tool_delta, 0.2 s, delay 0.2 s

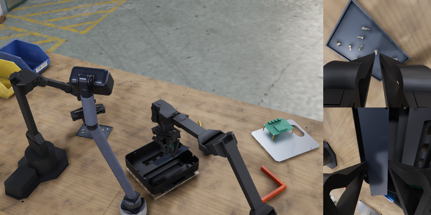R 17 1160 1145, 23 91 -34, -56 41 72, 38. L -350 1254 1409, 0 100 0, -92 -1 -39, 8. Camera 1282, -1 63 78, 100 2 0

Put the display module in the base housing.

R520524522503498503498 L500500500500500500500
